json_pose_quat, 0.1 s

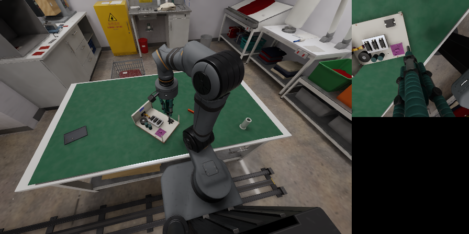R 432 98 262, 0 0 -100, -28 -96 0, 30. Base. Camera 12 152 773, 58 -13 -80, -22 -98 0
{"arm": {"position": [0.432, 0.098, 0.262], "rotation": [0.002, 0.990, -0.140, 0.001], "gripper": 0.030}, "base": [0.000, 0.000, 0.000]}

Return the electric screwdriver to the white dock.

{"arm": {"position": [0.426, 0.048, 0.263], "rotation": [0.006, 0.990, -0.139, -0.001], "gripper": 0.000}}
